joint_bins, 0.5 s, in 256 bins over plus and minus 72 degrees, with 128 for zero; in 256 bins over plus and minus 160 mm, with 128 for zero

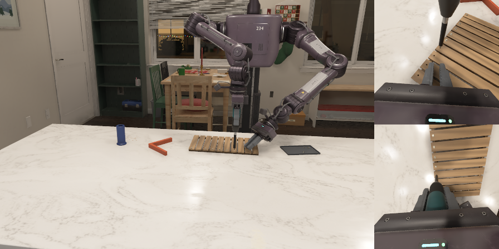R joints 98 11 -121 74 -64 16 64, 548 -67 912, 0 0 -100, -100 0 0, 33. L joints 55 36 -101 84 -6 -3 -119, 520 -6 789, 38 -67 -63, -87 -50 0, 12. Torso joints 776. Base. Camera 1772 -85 1273, -94 -15 -30, -16 99 0

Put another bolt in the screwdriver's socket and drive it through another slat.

127 128 128 128 128 128 128 0 128 128 128 128 128 128 128 29 128 128 128 128
